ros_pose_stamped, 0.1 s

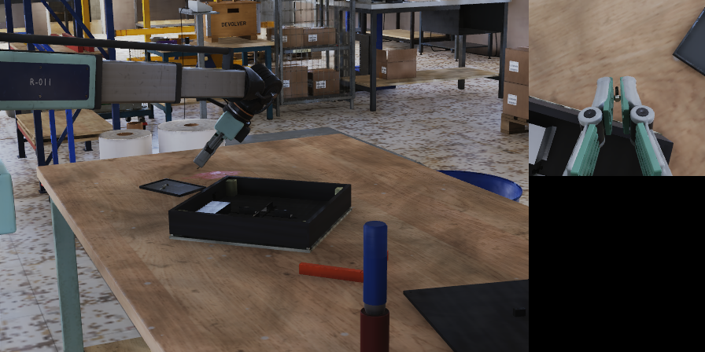R 648 509 117, -57 29 -77, 44 90 1, 6. Base. Camera 16 -1396 583, 37 90 -25, 92 -39 -2
pose: {position: {x: 0.6476, y: 0.5092, z: 0.1175}, orientation: {x: -0.212, y: -0.916, z: -0.083, w: 0.330}}
gripper: {position: 0.0062}
base: {forward: 0.0000, left: 0.0000, turn_left: 0.000}

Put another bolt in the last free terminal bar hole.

pose: {position: {x: 0.6586, y: 0.4397, z: 0.1242}, orientation: {x: -0.243, y: -0.939, z: -0.069, w: 0.232}}
gripper: {position: 0.0000}
